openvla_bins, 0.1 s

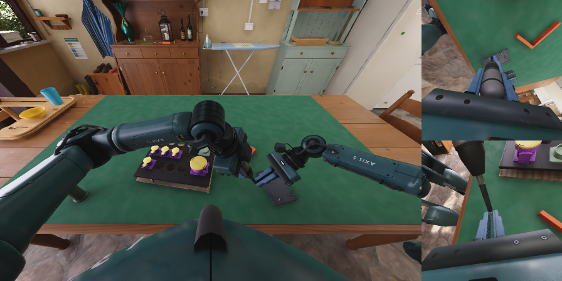R 175 150 508, -70 63 34, -26 -67 70, 8. L 95 77 405, 48 53 70, 31 -85 43, 35. Base. Head 0 44. Camera 538, 0 -72 -70

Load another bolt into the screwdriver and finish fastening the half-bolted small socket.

128 128 128 128 128 128 39 128 128 128 128 128 128 59 128 128 128 128 128
